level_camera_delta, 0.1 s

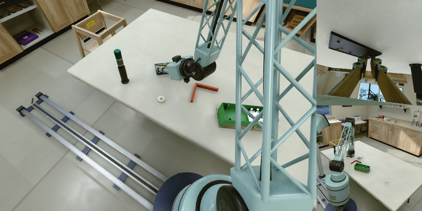R 12 634 695, -52 57 63, -77 0 -63, 12. Base. Head 2 57. Camera 664, 0 84 55, 100 0 0

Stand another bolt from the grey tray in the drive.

R500501500500500500495 B500500500
